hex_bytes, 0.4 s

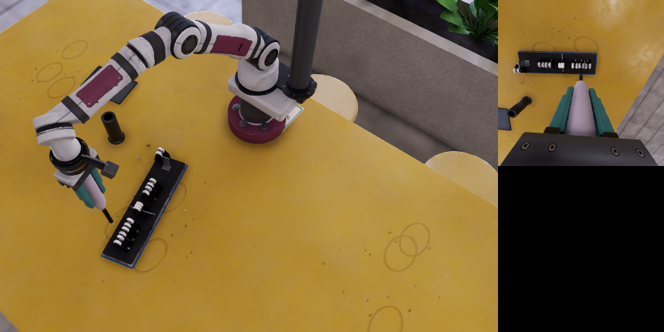R -328 894 468, 0 100 0, -42 0 -91, 29. Camera 1875, 0 85 52, 100 0 0

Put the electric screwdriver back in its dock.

4D05466E17F67F792DFFF
